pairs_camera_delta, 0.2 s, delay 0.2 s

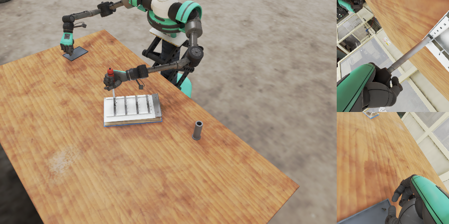R -650 -390 1765, -9 73 68, 2 68 -73, 1, tips 18 35 106, 18 59 108, 6 43 74, -10 40 66, -21 39 60. L -338 -126 1382, -64 62 -45, 76 40 -51, 0, tips 35 -64 103, 20 -38 67, 5 -36 68, -9 -32 62, -22 -31 61. Base. Camera 1115, 6 -67 -74

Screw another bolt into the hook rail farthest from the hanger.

R: position x=+0 y=+1 z=+0 grip=+1 thumb thumb_x=+0 thumb_y=+0 thumb_z=+0 index index_x=+0 index_y=+0 index_z=+0 middle middle_x=+0 middle_y=+0 middle_z=+0 ring ring_x=+0 ring_y=+0 ring_z=+0 little little_x=+0 little_y=+0 little_z=+0 | L: position x=+0 y=-1 z=+1 rotation rx=-0.4 ry=-0.1 rz=+0.1 thumb thumb_x=-1 thumb_y=-1 thumb_z=-1 index index_x=+0 index_y=-8 index_z=-12 middle middle_x=+0 middle_y=-10 middle_z=-8 ring ring_x=-1 ring_y=-11 ring_z=-5 little little_x=+1 little_y=-9 little_z=-12 | base forward=+0 left=+0 turn_left=+0.0
